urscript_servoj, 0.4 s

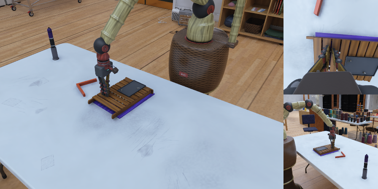R joints 23 38 34 70 0 39 66, 640 -253 56, 0 -1 -100, -100 -4 0, 10. Torso joints 255. Base. Camera 1427 565 828, -66 -48 -58, -59 81 0
servoj([0.3931, 0.6642, 0.5847, 1.2141, -0.0018, 0.6745, 1.1448])
rq_move(236)
set_torso([0.255])
set_base([0.000, 0.000, 0.0000])

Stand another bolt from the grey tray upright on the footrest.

rq_move(234)
set_base([0.000, 0.000, -0.0001])
